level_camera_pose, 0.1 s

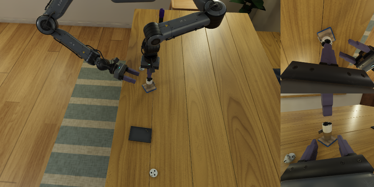R -30 858 729, 93 20 -32, -29 -14 -95, 60. L 51 798 698, 0 100 0, -99 0 13, 0. Base. Camera 918, 0 81 58, 100 0 0
R493715432593520468471486405060 L513700425500600500401500513000 B500500500

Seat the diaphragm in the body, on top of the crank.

L513702425501600500400501501000
